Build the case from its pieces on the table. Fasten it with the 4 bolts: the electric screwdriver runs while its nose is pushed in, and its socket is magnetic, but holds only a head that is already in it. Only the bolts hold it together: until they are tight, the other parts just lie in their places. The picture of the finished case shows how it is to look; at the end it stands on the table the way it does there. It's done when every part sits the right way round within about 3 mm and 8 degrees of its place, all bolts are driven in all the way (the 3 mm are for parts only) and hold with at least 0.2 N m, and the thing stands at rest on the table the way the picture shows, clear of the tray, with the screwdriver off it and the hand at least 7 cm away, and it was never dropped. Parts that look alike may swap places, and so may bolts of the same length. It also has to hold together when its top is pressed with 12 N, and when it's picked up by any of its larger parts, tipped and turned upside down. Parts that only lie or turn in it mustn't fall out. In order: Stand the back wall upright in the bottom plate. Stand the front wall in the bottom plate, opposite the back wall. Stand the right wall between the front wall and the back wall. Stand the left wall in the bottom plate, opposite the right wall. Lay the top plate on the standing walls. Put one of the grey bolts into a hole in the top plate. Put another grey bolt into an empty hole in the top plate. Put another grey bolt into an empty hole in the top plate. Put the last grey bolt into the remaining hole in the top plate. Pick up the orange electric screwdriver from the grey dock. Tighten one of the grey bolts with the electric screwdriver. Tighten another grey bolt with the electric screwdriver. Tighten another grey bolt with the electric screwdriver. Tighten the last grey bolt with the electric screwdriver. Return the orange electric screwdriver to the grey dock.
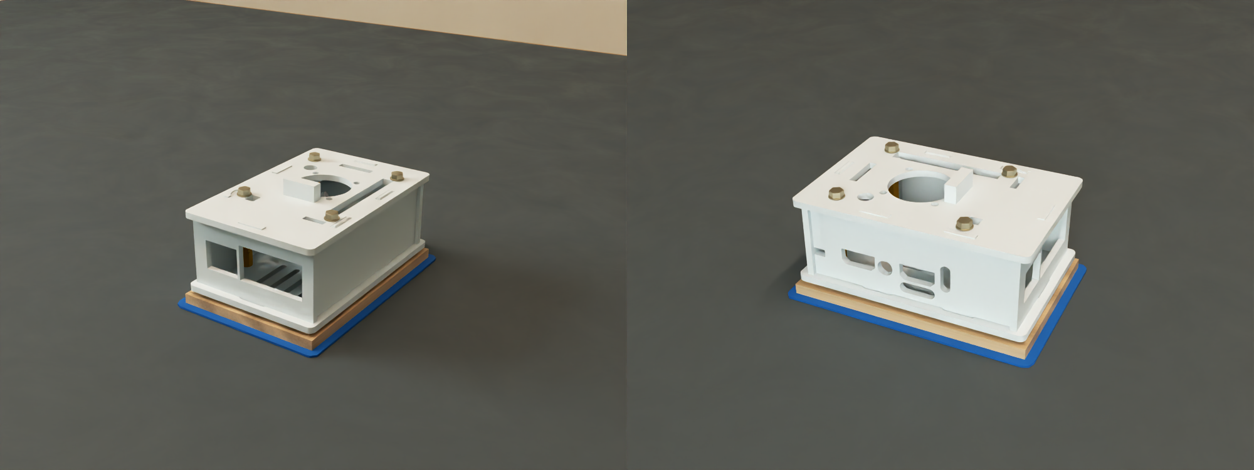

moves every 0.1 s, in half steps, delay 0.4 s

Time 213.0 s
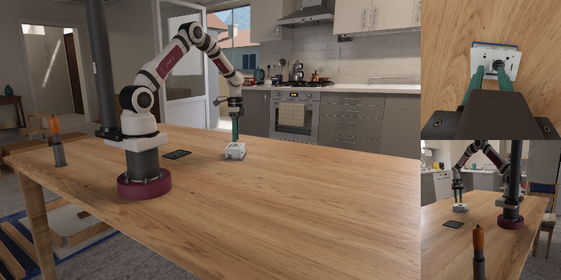C515 R525575546500600500471500404026

R442494513499472502500
R447492511499476502509
R463496508499482502500
R468498507500484500515
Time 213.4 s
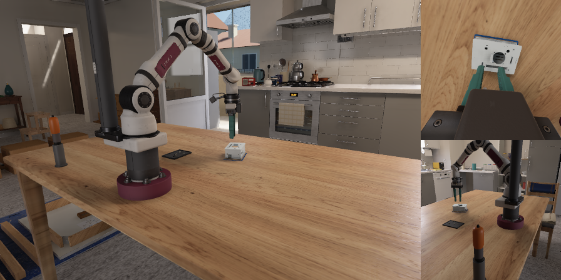C515 R520572547500600500479500402031

R459500511500480500500
R452500511499478502503
R457500510501480503500
R464500507502484501500
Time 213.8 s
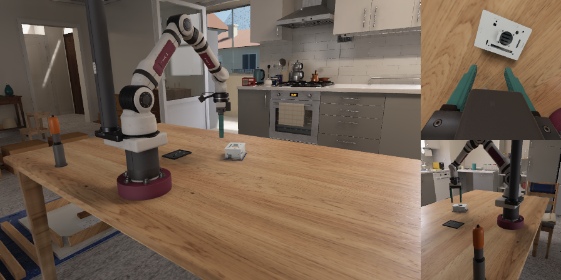C515 R510571549500600500496500400053

R464500507500484500500
R459500506499480502500
R456502509499478502500
R456504509500478500500
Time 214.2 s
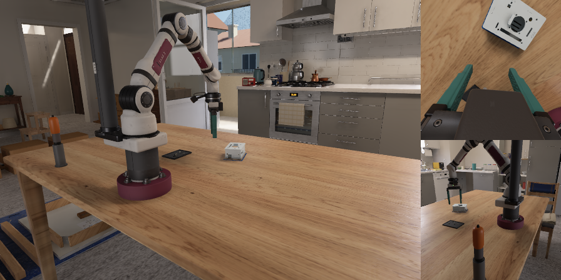C515 R501571552500600500510500401070

R464504507500484500500
R466504506501484503500
R458506508501480503500
R451508509500478500500
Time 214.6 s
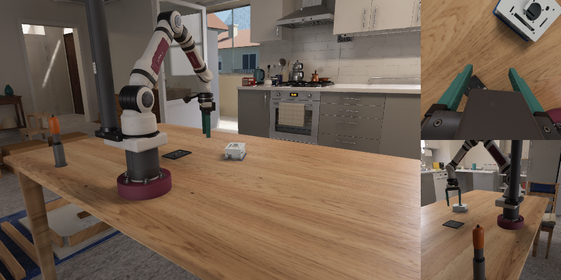C515 R492571553500600499524499403070

R459508506500482500500
R466508506502484501500
R464510507501482503500
R454512508499478502500
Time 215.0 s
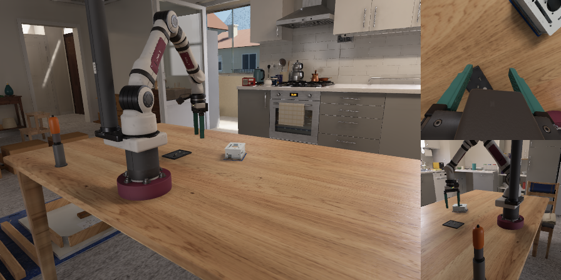C515 R484572555500600500537500407070

R440514512500472500500
R437516512500470500500
R452518507500478500500
R472520505501488503500
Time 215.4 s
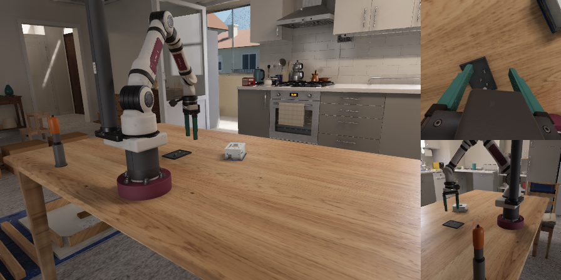C515 R475574557500600500549500413070

R487520502
R497518501
R500510500500500500500
hold
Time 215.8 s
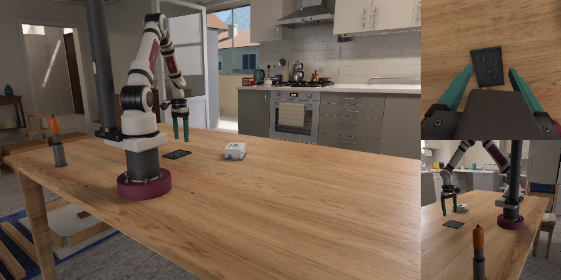C515 R464578559501600500565499424070

hold
hold
hold
hold
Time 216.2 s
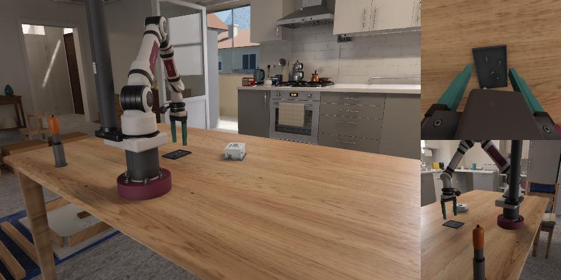C515 R462581559500600500566500425070

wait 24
R500500500500500500495
R500502500500496500500
R498502503500488500484
R495504504500480500500
R494506506500470500497
R493512508500470500500
R496520507500478500500
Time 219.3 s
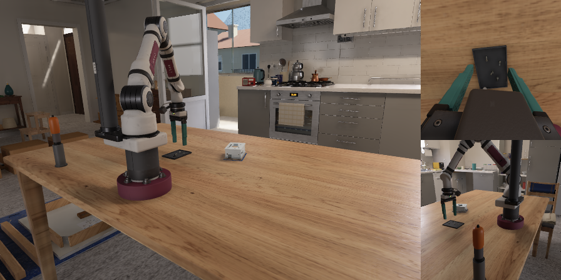C515 R462581559500600500567500426065

R498526503500488500500
R500526500
R500518500
hold
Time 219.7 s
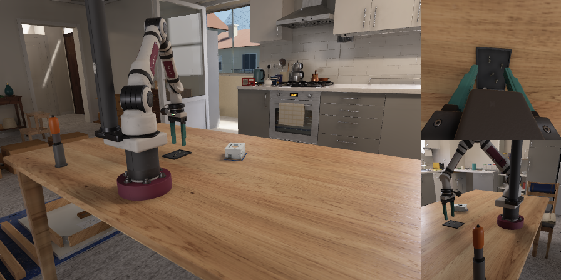C515 R461583560500600500580500439051

R500502500
hold
hold
hold
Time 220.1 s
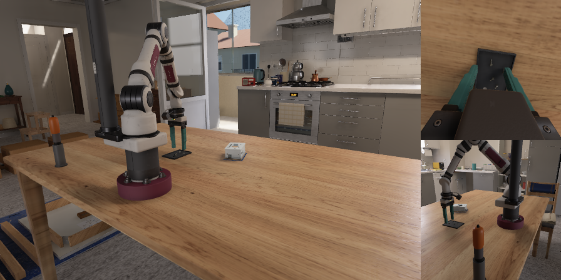C515 R461587561500600500583499444051

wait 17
R500500500500500500462
hold
hold
hold
hold
hold
R500502500
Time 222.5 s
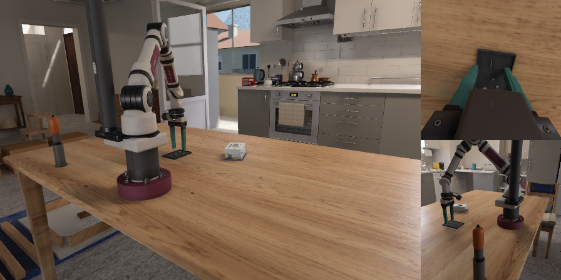C515 R461588561500600500583500444041

R499510497500498500500
R499516497
R498516499
R497512501
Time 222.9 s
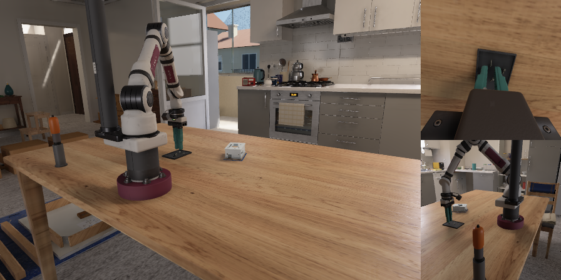C515 R461588561500600500583500444013

R498512499
R500510500
R500506500
hold
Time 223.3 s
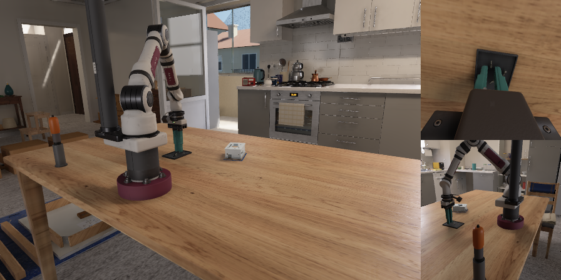C515 R460591560500600500583499445013

hold
R500500500500500500488
hold
hold
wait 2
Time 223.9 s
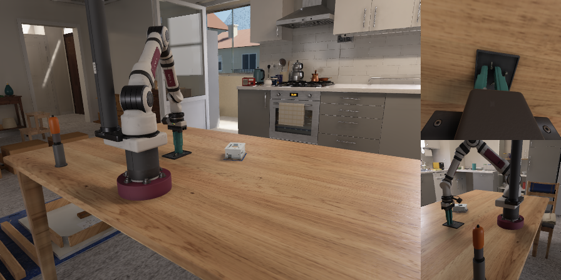C515 R460592560500600500583500444013

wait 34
R500490500
R500480500
R503466499500496500500
R507458500499492497500
R517462498497486494500
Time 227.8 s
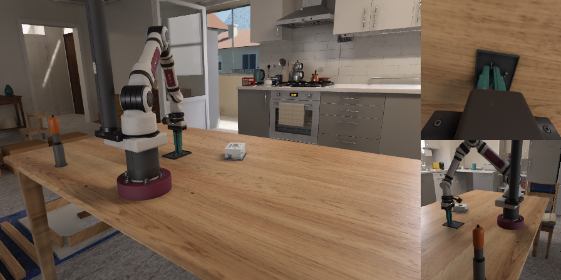C515 R460592560500600500583500444006

R526470499494476490500
R539476497492464486500
R550478494489454482500
R551482492488454481500
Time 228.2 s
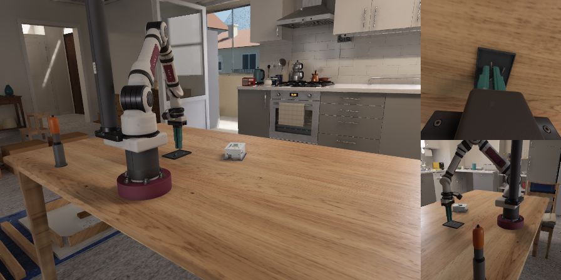C515 R461586560501600500585499447006

R543484493487460483500
R533488496489470487500
R524492498493478489500
R530490496491474488500
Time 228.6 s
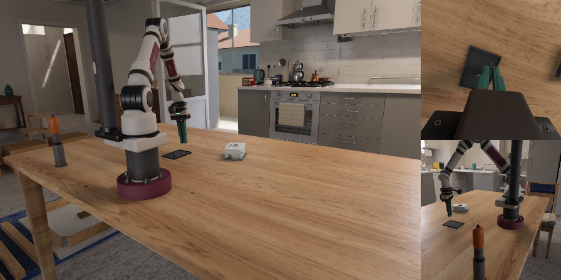C515 R468580559510599496594489469006

R538486494486466485500
R541486494484466484500
R535490495485470487500
R528492495486476488500
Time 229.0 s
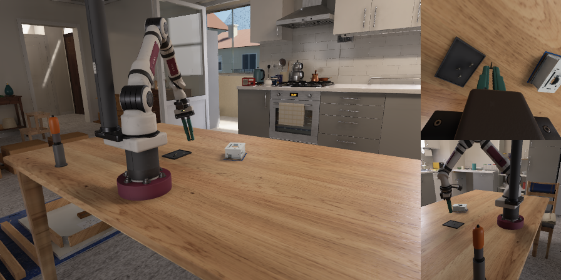C515 R475578558521598493597479493006

R524494495488478489500
R529492494485472487500
R539490493479466485500
R538490494479470485500
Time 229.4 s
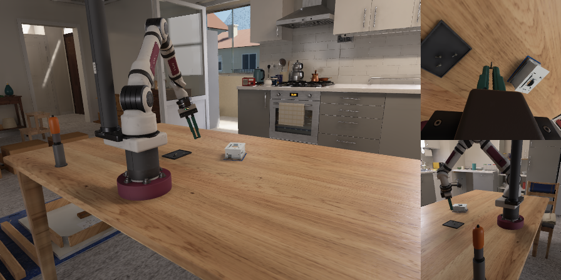C515 R483575556532594489594470518006

R531494495482476487500
R525494496484478488500
R525494496484478488500
R535494495478474487500
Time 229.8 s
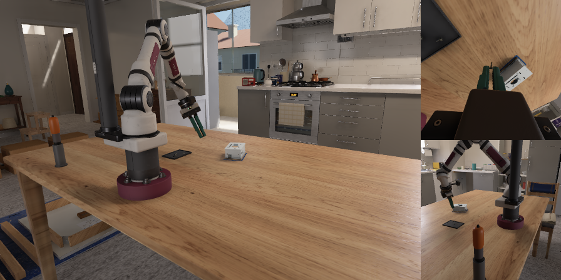C515 R490573555543589486585466540006

R543494493472470484500
R536494493476474486500
R526494494481480489500
R525496496483482490500
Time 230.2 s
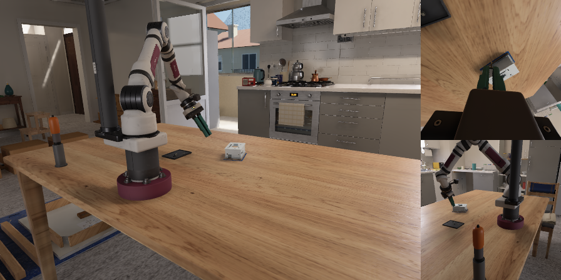C515 R496572553553583483574466558006

R530496496478480490500
R541496494469474486500
R549498491460468481500
R549500491462470482500
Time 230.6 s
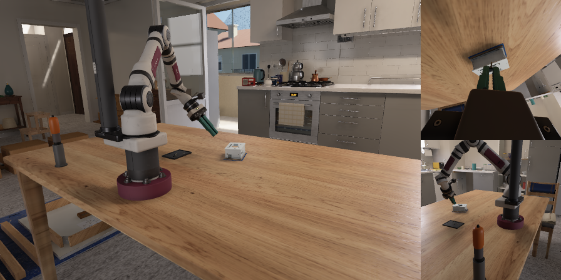C515 R503571552563575480558471576006

R543504493469476486500
R534516494478484490500
R525524493488490493500
R515528495495494497500
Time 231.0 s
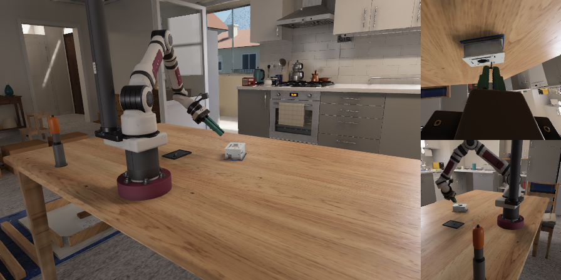C515 R512570550574564477541485590006

R509526496
R505518499
hold
hold
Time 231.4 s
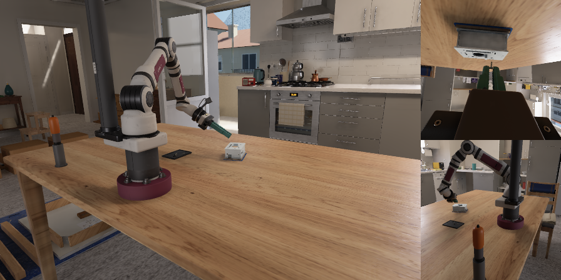C515 R520573548581554477528499596006

hold
hold
hold
hold
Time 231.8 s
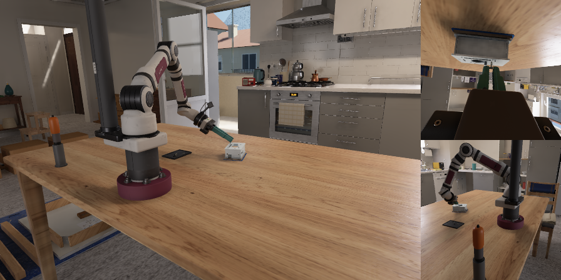C515 R521577548581553477527500596006

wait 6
R500504500
R501506503
R501506503
R502506501
hold
R501504498
R502504501
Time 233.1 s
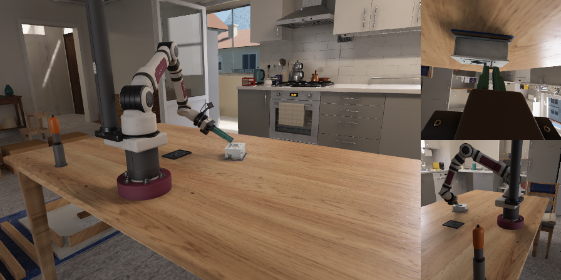C515 R521577548581553477527500596006

hold
R503504499
R504504498
R505504499
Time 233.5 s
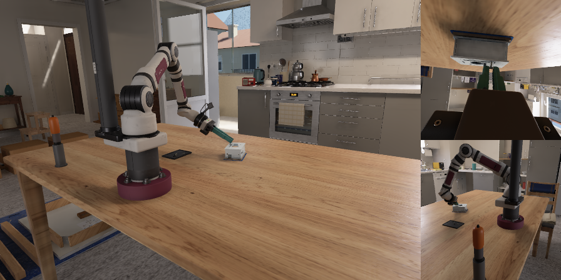C515 R521578548582553477527499596006

R506504501
hold
R503502499
R498498499499500490500
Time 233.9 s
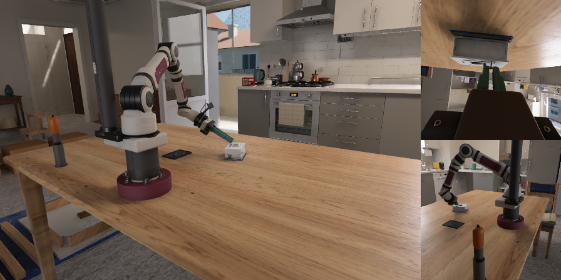C515 R521578548582553477527499596006

R497498501495500476500
R496498502491500467500
R495500501491500467500
R495500501492500470500
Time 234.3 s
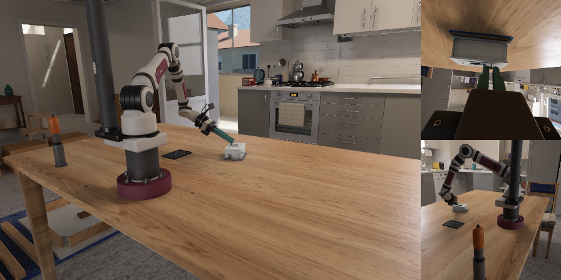C515 R522578548582553477527500596006

R496500500491500472500
R496500500493500480500
R497502501
hold
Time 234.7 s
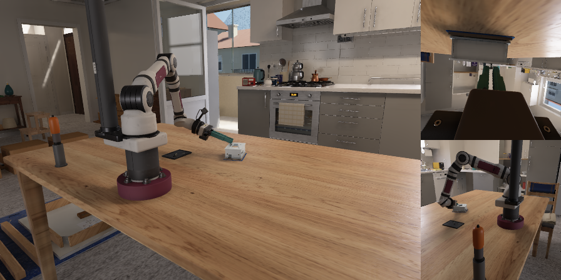C515 R521578548591533474527499596006

hold
hold
hold
hold
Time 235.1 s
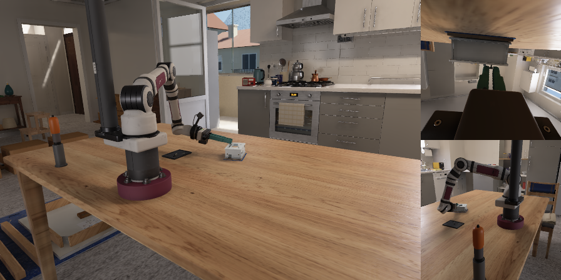C515 R521578548594521473527500596006

hold
hold
R500500500500500500514
R500500500500500500505
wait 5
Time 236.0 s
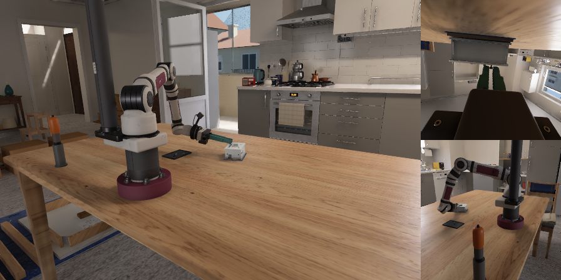C515 R521578548594521473527500596012

hold
hold
hold
hold
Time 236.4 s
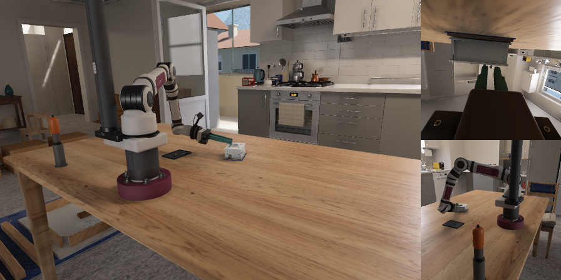C515 R521578548594521473527500596011

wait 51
R497498501
R493490500
R487482502
R481476505500500504500
R474478506497500510500
R466486503493500519500
R460494502489500531510
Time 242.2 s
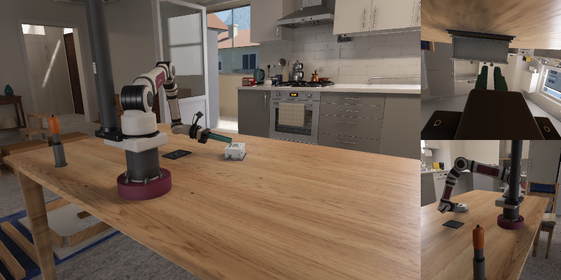C515 R520577548594521473527500596011

R448498502485500542500
R444502505486498545520
R454502503490498538500
R467502502494498531510
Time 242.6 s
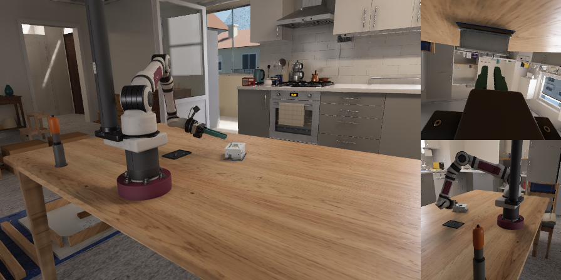C515 R514573549592530473526505596011

R472502500496498528500
R469502501497498529508
R462502501498496536500
R460502502498494536500
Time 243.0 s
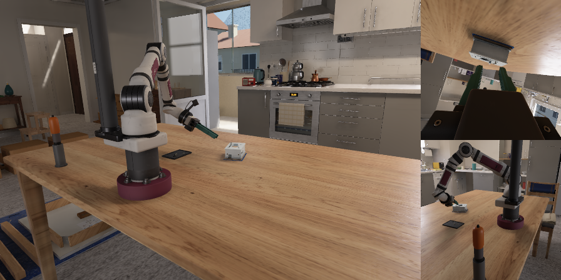C515 R503573550581552471521521596038

R467502502499494530500
R472504500500494523500
R468506500502494529500
R461506500502492533500
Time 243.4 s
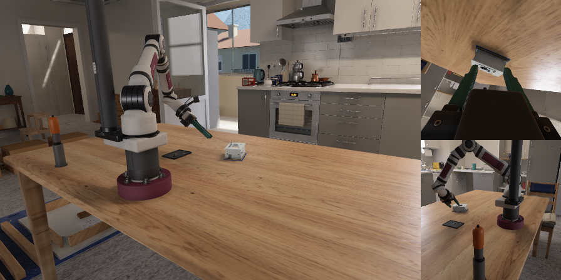C515 R496573550568568472513526596050

R460506502502492533500
R465508501504492530500
R469508501504492525500
R469508501505492524500
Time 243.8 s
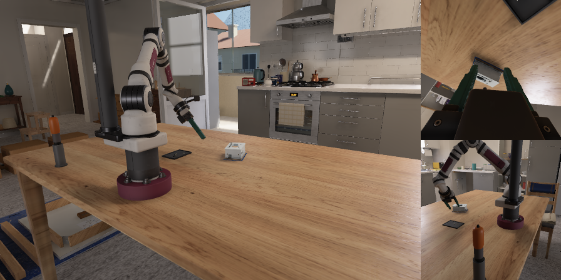C515 R489574550554581476502527596050

R461510500506490526500
R456510500508490530500
R464508502507492525500
R471508502505494519500
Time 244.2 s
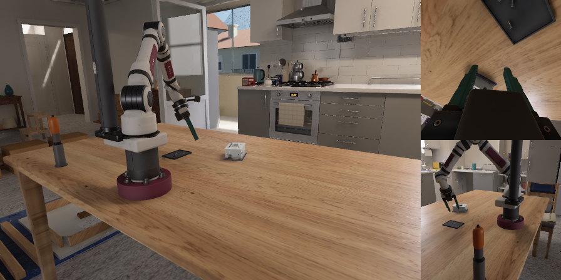C515 R481576551539590481491524597050

R462512501508490523500
R455514502510488527500
R458512501509490521500
R465512501509492517500
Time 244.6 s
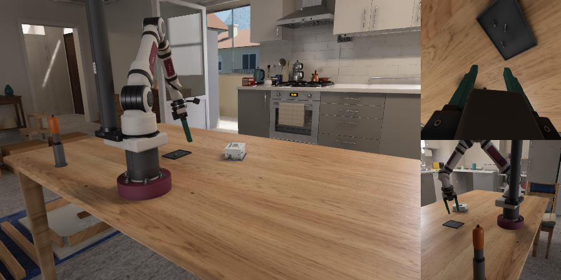C515 R474578551523596487481517597050

R469514501507492516500
R472516500506492513500
R478522499506494510500
R484526500505496507500
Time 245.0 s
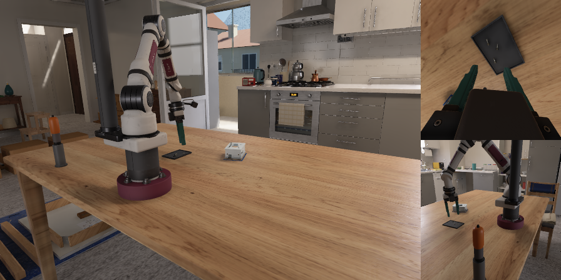C515 R465580551509599495472508596050

R493526500
R498522499
R500512500
hold
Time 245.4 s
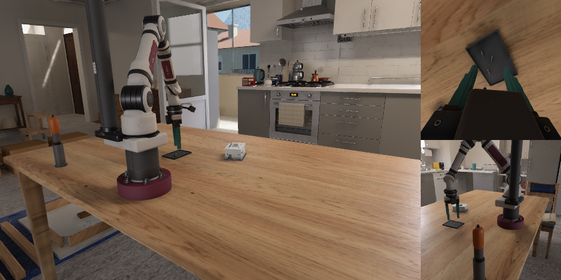C515 R460584551501600500467501594050

hold
hold
hold
hold
